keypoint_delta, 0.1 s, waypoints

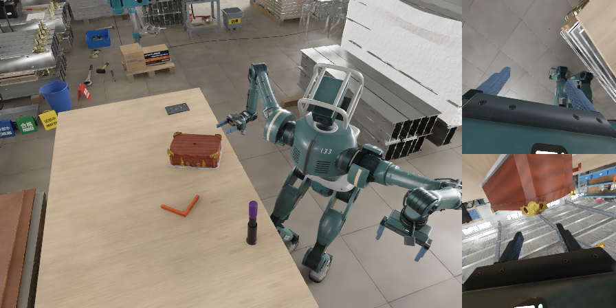R -62 1051 1457, -77 0 -64, 64 0 -77, 67. L 509 892 596, 0 100 0, -76 0 65, 110. Base. Camera 1185, -1 65 76, 100 2 0

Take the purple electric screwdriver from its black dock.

R500497500499500499500500500 L500500500499499501499500501 B500500500
